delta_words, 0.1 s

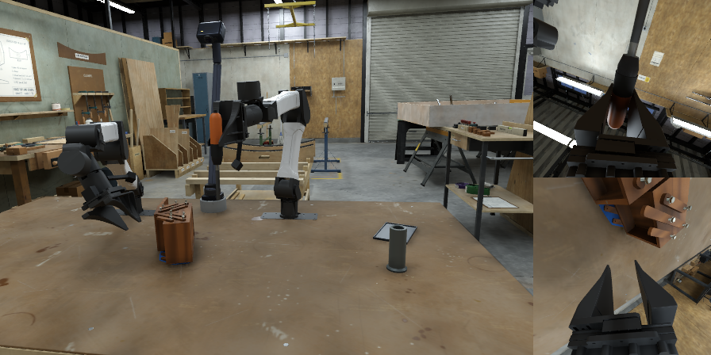R -355 302 909, 49 85 -18, 85 -51 -8, 40. L -126 106 904, -46 7 -89, 89 2 -46, 29. Camera 419, -1 21 98, 100 3 0

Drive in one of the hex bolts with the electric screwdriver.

R tipaway 0 L left 42 up 2 away 6 tipnear 1 cw 5 close 10
